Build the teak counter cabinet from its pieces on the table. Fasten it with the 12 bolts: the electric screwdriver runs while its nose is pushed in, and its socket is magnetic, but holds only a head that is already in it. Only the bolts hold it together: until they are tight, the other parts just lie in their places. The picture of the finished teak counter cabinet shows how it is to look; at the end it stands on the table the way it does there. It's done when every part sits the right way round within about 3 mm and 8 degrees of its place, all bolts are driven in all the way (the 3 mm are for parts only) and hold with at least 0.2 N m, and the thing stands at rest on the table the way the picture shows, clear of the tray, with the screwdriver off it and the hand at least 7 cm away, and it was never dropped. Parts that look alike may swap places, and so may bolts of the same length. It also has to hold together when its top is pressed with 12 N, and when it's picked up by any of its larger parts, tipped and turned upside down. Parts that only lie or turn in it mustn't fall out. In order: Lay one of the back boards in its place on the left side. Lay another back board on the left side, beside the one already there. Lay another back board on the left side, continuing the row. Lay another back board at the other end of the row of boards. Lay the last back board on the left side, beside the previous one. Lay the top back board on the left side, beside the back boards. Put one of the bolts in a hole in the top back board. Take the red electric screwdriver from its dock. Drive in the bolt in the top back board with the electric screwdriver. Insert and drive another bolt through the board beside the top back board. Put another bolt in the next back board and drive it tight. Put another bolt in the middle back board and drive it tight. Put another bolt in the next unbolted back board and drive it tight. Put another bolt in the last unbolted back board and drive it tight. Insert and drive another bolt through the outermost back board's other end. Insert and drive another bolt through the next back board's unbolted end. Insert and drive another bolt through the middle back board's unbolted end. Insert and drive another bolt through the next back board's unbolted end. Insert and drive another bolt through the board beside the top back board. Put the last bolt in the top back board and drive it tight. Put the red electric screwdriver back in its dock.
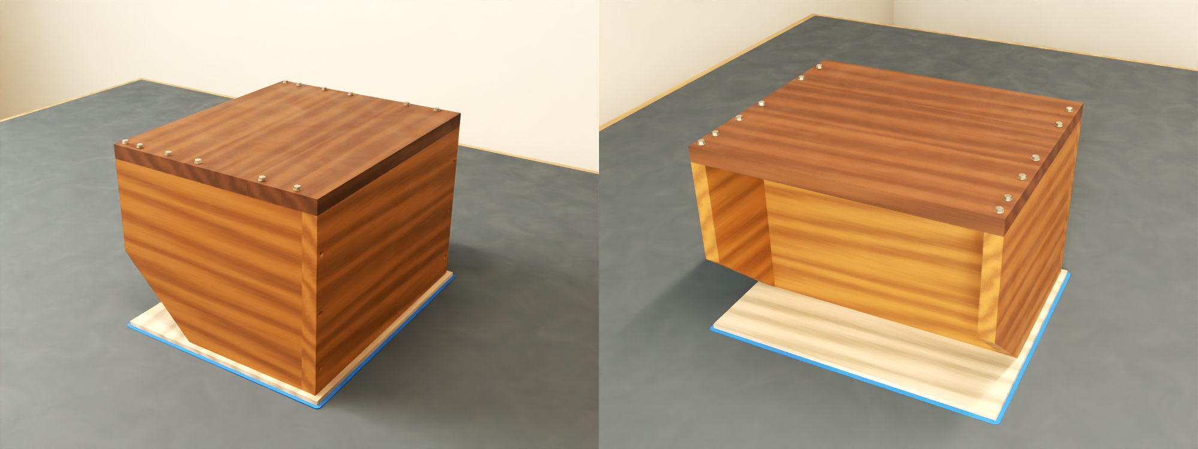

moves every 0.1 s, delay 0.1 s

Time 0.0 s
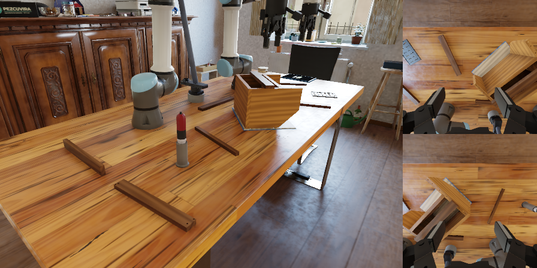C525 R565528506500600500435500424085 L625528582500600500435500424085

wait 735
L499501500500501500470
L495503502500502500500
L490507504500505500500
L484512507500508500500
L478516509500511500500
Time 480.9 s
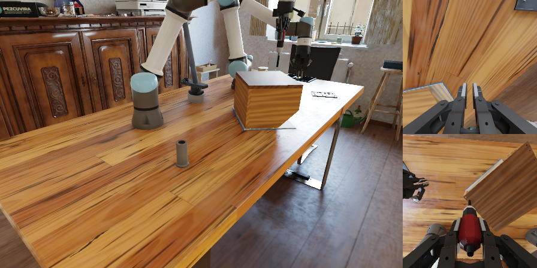C525 R598527591499600500440499420030 L643581622496598480598500480010

R499502500 L543519523519500495500
L542518523519500495500
L541518522519500495500
L540520521519500495500
L541521521519500495500
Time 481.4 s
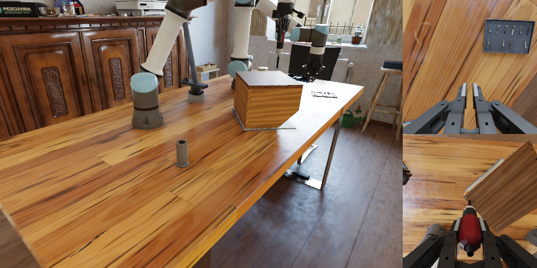C525 R598528591499600500440499420030 L664590633503599511598500479010

L541520521519500495500
L540519520519500495500
L537519519517500496500
L532521516514501496500
L526521513511501496500
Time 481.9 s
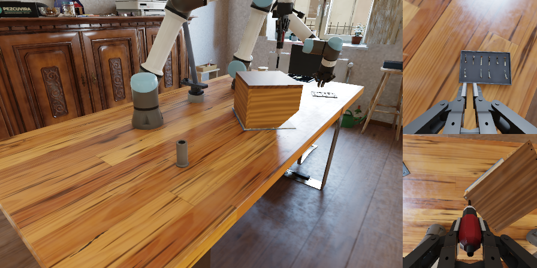C525 R598528591499600500440499420030 L687601645509589544598500480010

L518519510508500497500
L512515506505500498500
L505511503
L502507500
hold
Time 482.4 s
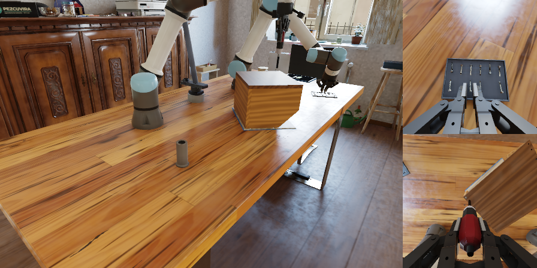C525 R598528591499600500440499420030 L694609649512584553598500479010

L500501500
hold
hold
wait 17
L500501500
L500503500
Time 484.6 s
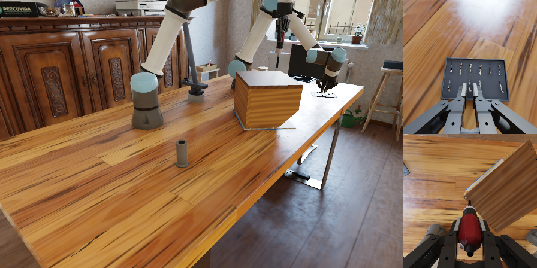C525 R598528591499600500440499420030 L694610649512584553598499479010

L500505500
L500505500
L499506500500501500500
L499505501
L500505501
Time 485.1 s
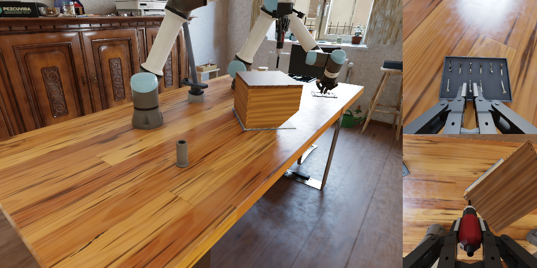C525 R598528591499600500440499420030 L694612649512584553598499479010

L501504500
L500504500
L500502500
L500502500
L500503500
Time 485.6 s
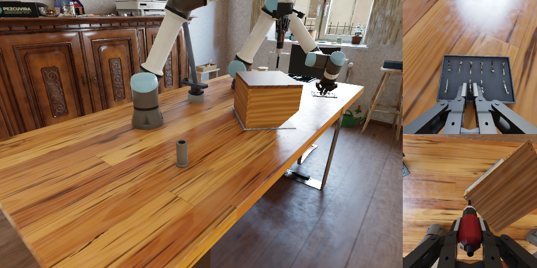C525 R598528591499600500440499420030 L694614649512584553598499478010

L500503500
L500500500
hold
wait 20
L500500500500500500490
hold
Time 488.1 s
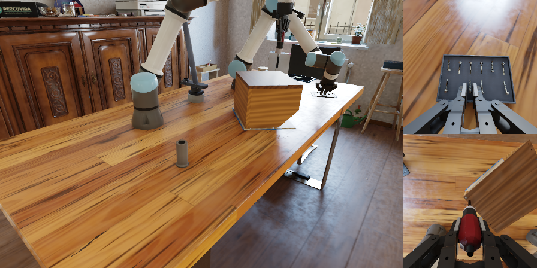C525 R598528591499600500440499420030 L694615649512584553598499478010

hold
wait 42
R499499501
R498500502
R497500504
R497500503
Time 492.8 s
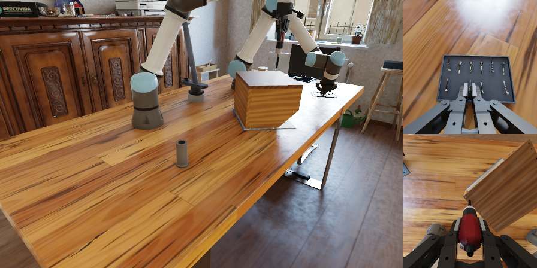C525 R597528591499600500440499420030 L694615649512584553598499478006

hold
hold
hold
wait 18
R500502499
R500504499
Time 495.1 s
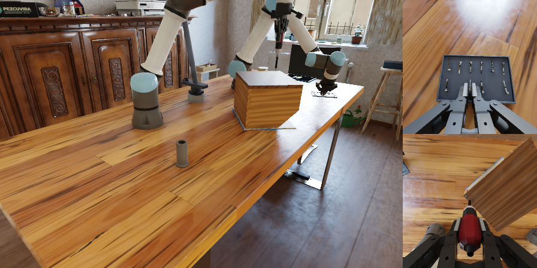C525 R597528592499600500440499420030 L694615649512584553598499478006

R500505500
R500504501
R500505500
hold
R501504500
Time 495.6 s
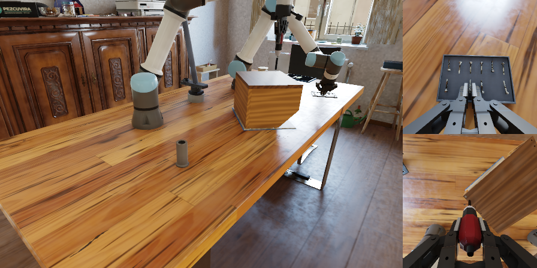C525 R597530592499600500440499420030 L694615649512584553598499478006

R500504500
hold
R500503499
R500505500
R500504500500501501500
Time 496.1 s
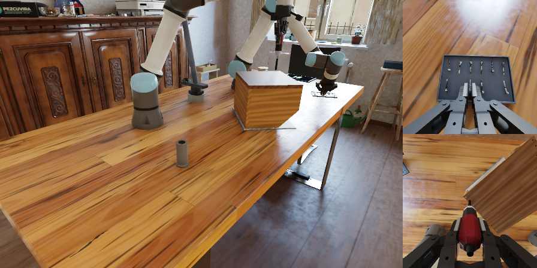C525 R597531592500600500440500420030 L694615649512584553598499478006

R500504500
hold
hold
R500505500
hold
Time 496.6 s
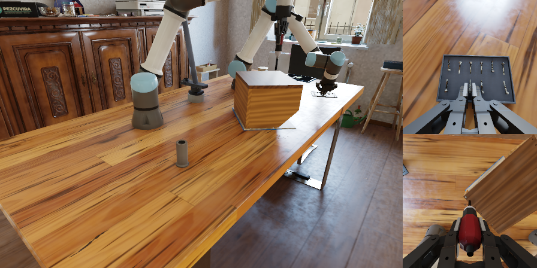C525 R597531592500600500439500421030 L694615649512584553598499478006

hold
hold
hold
hold
R500505500
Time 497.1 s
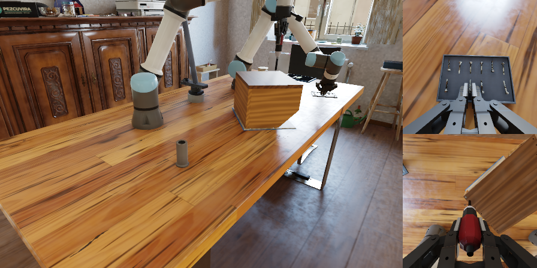C525 R597531592499600500439500421030 L694615649512584553598499478006

hold
hold
hold
hold
R500504500500501500500
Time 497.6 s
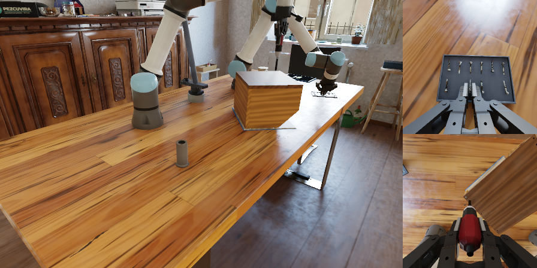C525 R597532592499600500439500421030 L694615649512584553598499478006

hold
R500505500
hold
R500504500
hold
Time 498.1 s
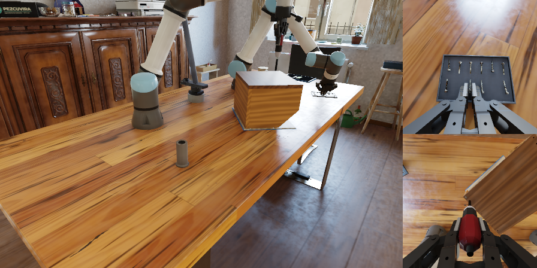C525 R597532592500600500438500421030 L694615649512584553598499478006

hold
hold
R500505500
hold
R500504500
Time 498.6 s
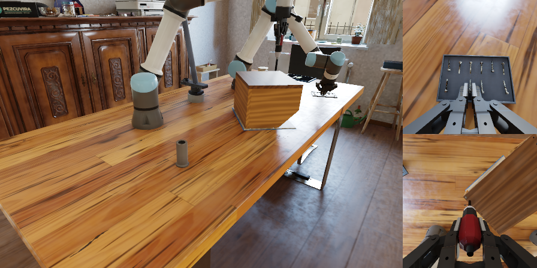C525 R597532592500600500438500421030 L694615649512584553598499478006

R500504500
hold
hold
R500505500
hold
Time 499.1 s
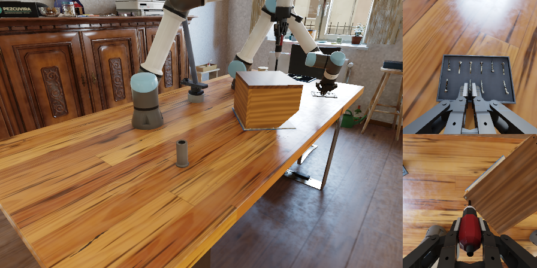C525 R597532592500600500438500421030 L694615649512584553598499478006

hold
R500504500500501501500
hold
R500505500
hold
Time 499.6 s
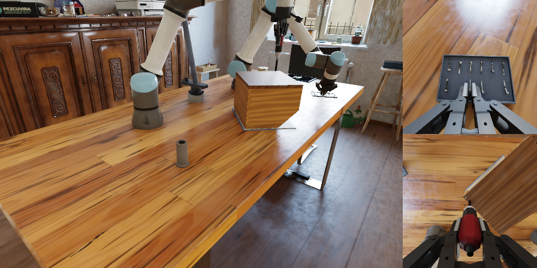C525 R597532592499600500438500422030 L694615649512584553598499478006

hold
hold
R500505500
hold
hold
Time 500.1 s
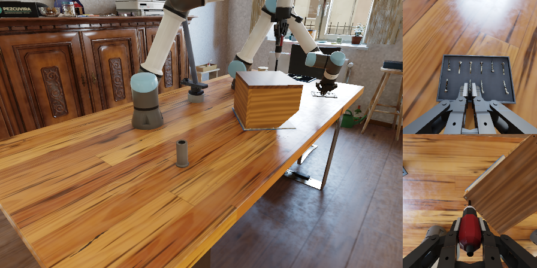C525 R597533592499600500438500422030 L694615649512584553598499478006

hold
hold
R500499500500501500500
hold
R500502500500500500500
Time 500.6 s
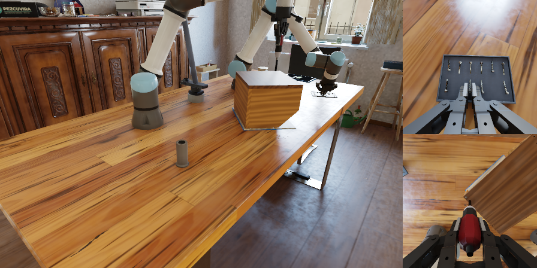C525 R597532592499600500438500422030 L694615649512584553598499478006

hold
hold
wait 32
R500501500 L500499500
R500500500500499500500 L500496500
R500497500 L498492499
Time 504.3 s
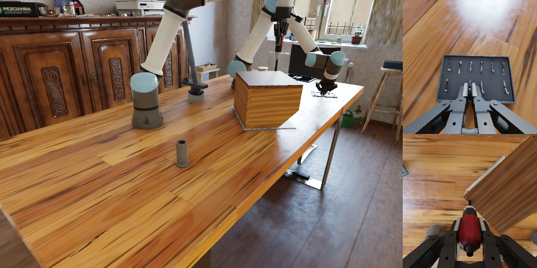C525 R597532592500600500438500422030 L694614649512584553598499478006

R499492500 L495488497498500500500
R497487498 L491483494496500501500
R494484494 L485477491494499501500
R489484488 L479473488492499502500
R482483483 L473469485490499502500
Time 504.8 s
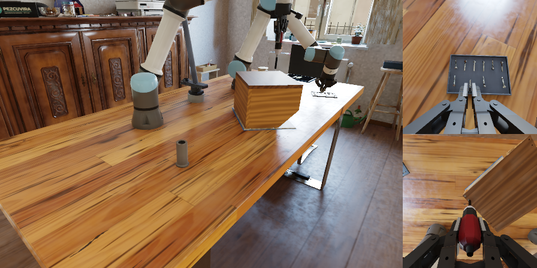C525 R596528591499600500439500421030 L690607647512586549598499478006

R477485479 L470467484489499503500
R471488474 L468465483488499503500
R467490471 L466466482487499504500
R465492470499499500500 L465466481487499503500
R464494470 L464466480487499503500
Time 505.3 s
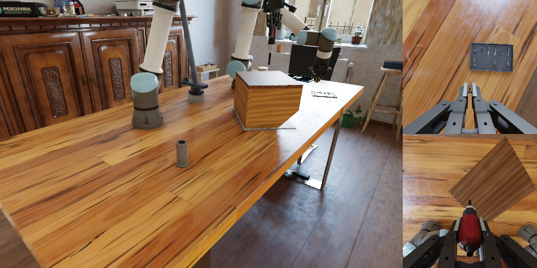C525 R582521579500600501439500421030 L674589638508595530598498480006

R466493469 L464467481487499504500
R469493471 L464470481487499504500
R473493475500499501500 L463471479487499503500
R479495481 L463475477487500504500
R485496486 L461478475487500504500
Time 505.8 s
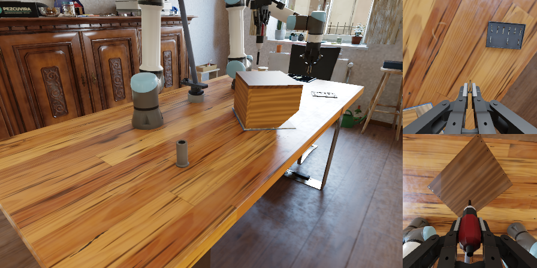C525 R565518563500600501440500420030 L654572628504600508598498482006

R491497493499500500500 L460484476487499504500
L457488476487499504500
R499499499 L455490475487499503500
L454490476487499503500
L455489477487500504500
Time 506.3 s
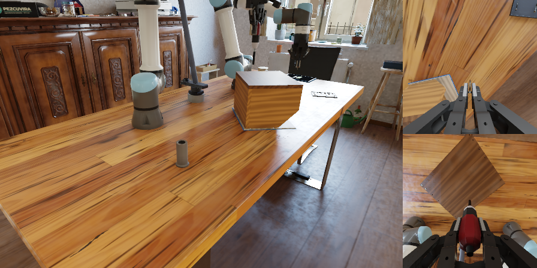C525 R560518559499600500440499420030 L631564615499599484599499483006

L454488476487500504500
L454488476487500504500
L455489475487499504500
L456491475487499504500
L459493476487500503500
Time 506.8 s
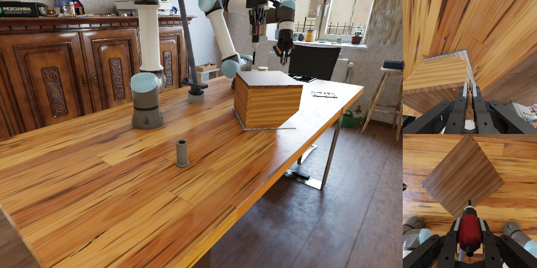C525 R560518559499600500440499420030 L607558602493592462599501484006

L463495479489500503500
L472500485491500503500
L479504489493500502500
L488508494496500501500
L494510497498500501500
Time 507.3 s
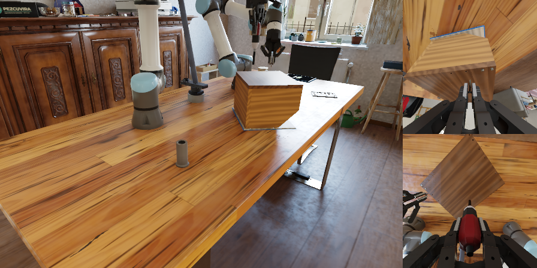C525 R560518559499600500440499420030 L589556592490584447599502485006

L498508499
L500507499
hold
hold
hold
